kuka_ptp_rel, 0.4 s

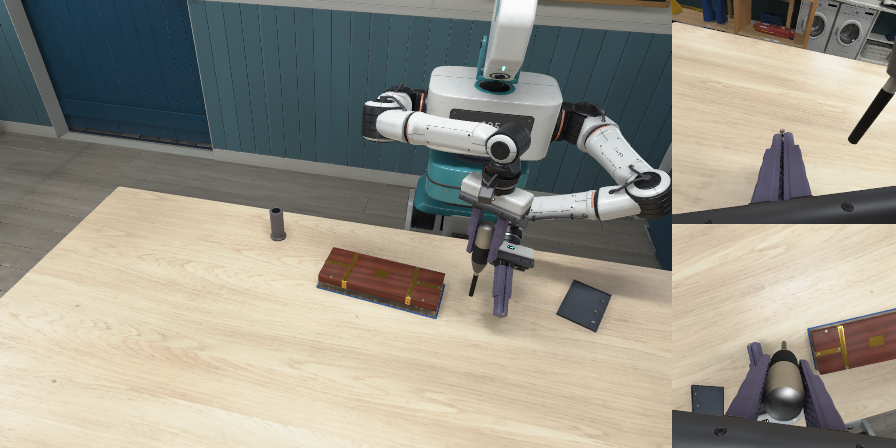R joints 108 5 -88 65 -75 101 90, 501 1 246, -1 0 -100, -47 -88 0, 37. L joints 91 20 -122 125 -165 92 141, 503 74 77, 87 0 -49, 16 -94 29, 2. Torso joints 284. Base. Camera 1331 -130 938, -76 -17 -62, -22 97 0

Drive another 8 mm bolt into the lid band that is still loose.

R: PTP_REL {A1 0.01, A2 -0.11, A3 -0.01, A4 -0.18, A5 0.00, A6 0.04, A7 -0.06}
R: GRIP(0.0)
L: PTP_REL {A1 -0.44, A2 -22.71, A3 -12.66, A4 -10.70, A5 -0.19, A6 10.20, A7 3.30}
L: GRIP(0.0)
